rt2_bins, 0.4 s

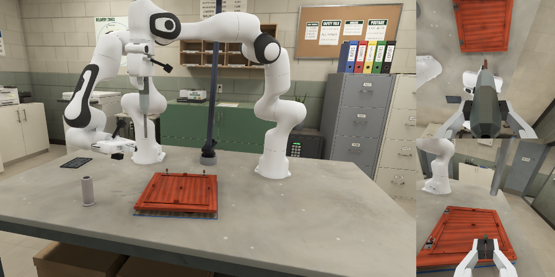R 451 -217 198, -1 99 -11, 98 4 20, 2. L 450 -161 448, 0 0 -100, 99 16 0, 34. Camera 1290 263 494, -95 -20 -25, -21 98 3

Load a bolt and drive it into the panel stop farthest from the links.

0 127 160 144 145 164 127 255 128 128 128 128 128 128 255
